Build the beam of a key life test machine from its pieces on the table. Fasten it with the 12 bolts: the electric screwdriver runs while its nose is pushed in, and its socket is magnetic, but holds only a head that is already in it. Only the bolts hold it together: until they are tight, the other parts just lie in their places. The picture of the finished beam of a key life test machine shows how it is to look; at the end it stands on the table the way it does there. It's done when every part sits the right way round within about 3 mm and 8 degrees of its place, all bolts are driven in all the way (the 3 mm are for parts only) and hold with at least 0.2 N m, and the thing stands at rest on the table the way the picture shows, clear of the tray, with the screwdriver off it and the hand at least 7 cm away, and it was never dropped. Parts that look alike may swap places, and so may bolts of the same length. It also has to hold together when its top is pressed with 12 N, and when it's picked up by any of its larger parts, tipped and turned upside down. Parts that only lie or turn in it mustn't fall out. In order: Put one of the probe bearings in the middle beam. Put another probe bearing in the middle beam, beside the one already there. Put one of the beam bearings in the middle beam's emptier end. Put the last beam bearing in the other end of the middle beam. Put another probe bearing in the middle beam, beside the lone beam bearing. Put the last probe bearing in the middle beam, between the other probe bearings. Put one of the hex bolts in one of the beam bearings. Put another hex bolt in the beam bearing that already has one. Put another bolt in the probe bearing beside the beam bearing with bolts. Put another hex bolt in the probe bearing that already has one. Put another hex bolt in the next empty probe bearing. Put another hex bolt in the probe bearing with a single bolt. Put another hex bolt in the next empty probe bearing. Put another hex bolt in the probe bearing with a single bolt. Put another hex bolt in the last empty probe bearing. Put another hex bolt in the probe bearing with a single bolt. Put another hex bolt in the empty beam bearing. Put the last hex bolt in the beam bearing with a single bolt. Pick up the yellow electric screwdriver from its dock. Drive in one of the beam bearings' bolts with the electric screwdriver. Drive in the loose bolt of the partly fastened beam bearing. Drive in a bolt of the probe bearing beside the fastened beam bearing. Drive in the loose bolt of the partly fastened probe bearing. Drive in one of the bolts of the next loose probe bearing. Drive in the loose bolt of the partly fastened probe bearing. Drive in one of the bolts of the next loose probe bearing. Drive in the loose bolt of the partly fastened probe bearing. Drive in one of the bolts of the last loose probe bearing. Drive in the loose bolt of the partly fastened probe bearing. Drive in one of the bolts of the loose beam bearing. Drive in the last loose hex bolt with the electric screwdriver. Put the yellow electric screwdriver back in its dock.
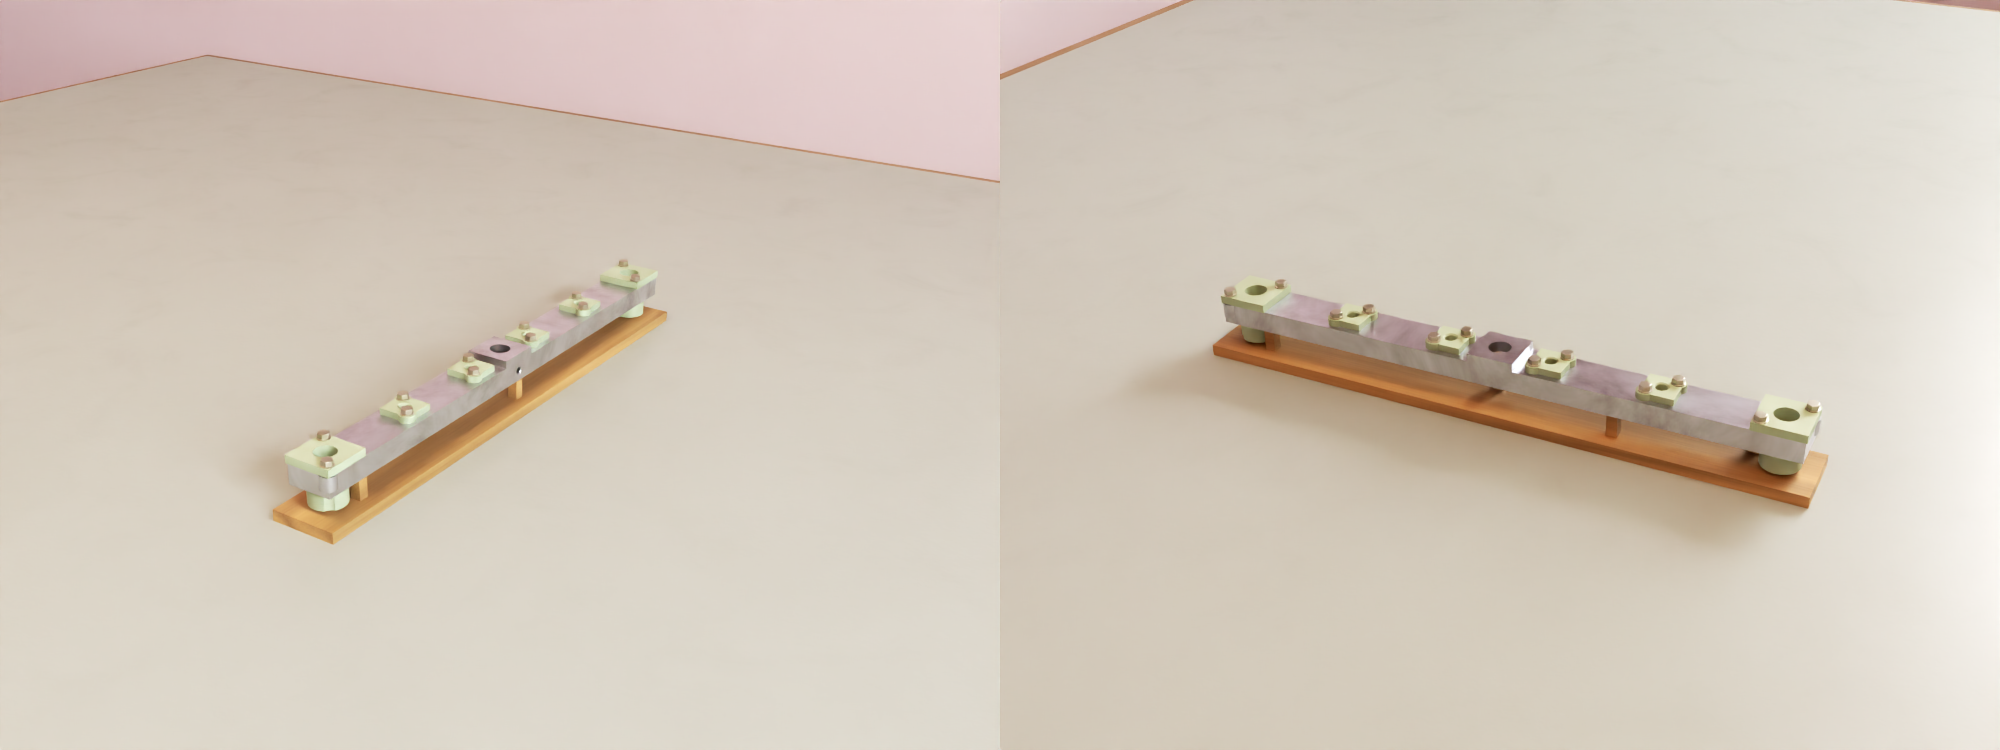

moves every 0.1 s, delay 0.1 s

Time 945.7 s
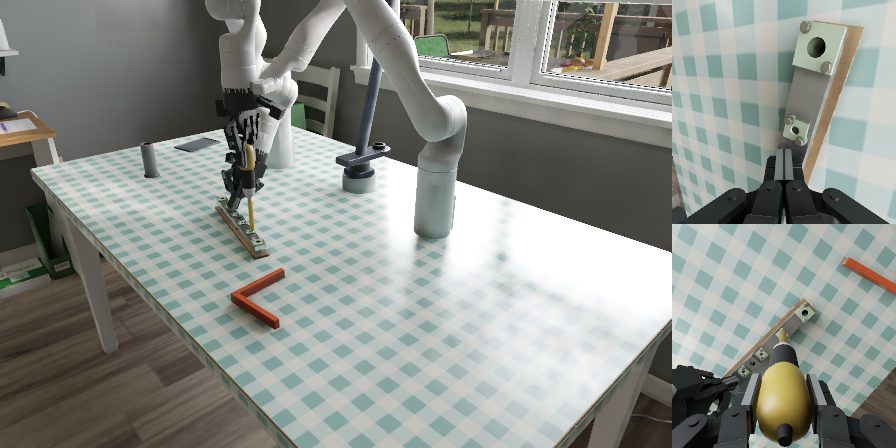C526 R450592517500600498472498404036e430495593 L433634548462586467565551557000e505498583

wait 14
R500511502
R500508502
R500506502
R500503502
R500500502
R500499502
R500499502
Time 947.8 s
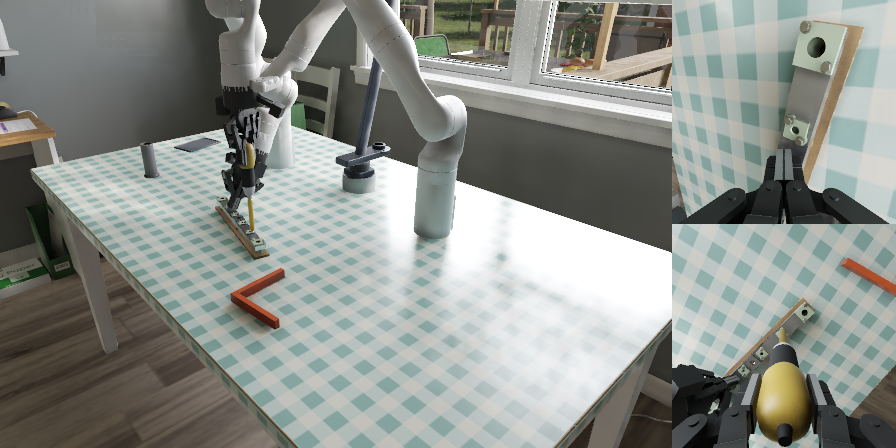C526 R450591518500600498472498404036e430494593 L433634548462586467565551557000e505498583

R500499501
hold
hold
R500499500
